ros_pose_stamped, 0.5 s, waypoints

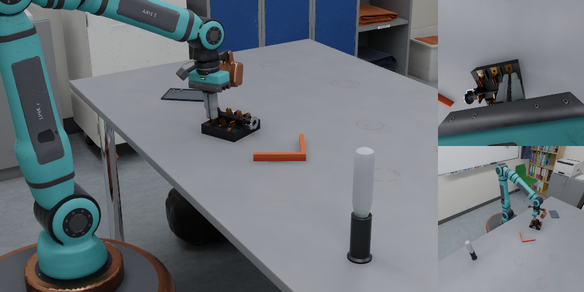R 442 -217 54, -2 -7 -100, 16 99 -7, 4. Base. Camera -1161 -1178 764, 79 47 -40, 49 -87 -3
pose: {position: {x: 0.4415, y: -0.2167, z: 0.0544}, orientation: {x: -0.079, y: -0.996, z: 0.034, w: 0.006}}
gripper: {position: 0.0044}
base: {forward: 0.0000, left: 0.0000, turn_left: 0.000}

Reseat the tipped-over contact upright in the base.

pose: {position: {x: 0.4424, y: -0.2193, z: 0.0533}, orientation: {x: -0.079, y: -0.997, z: -0.003, w: 0.002}}
gripper: {position: 0.0054}
